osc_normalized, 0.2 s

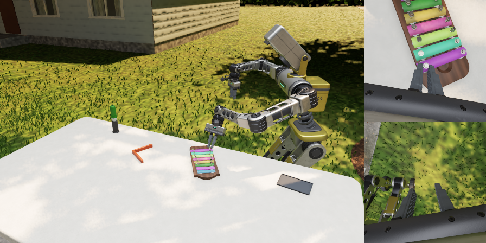R 348 -330 153, 1 0 -100, 31 -95 0, 40. L 529 187 42, 27 43 -86, 90 -43 7, 11. Base. Camera 605 1526 835, 6 -90 -43, -100 -6 -2

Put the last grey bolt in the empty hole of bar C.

[0.000, 0.000, 0.000, 0.000, 0.000, 0.000, 0.27, -0.011, -0.007, 0.013, -0.014, -0.042, -0.001, 0.84, 0.000, 0.000, 0.000]
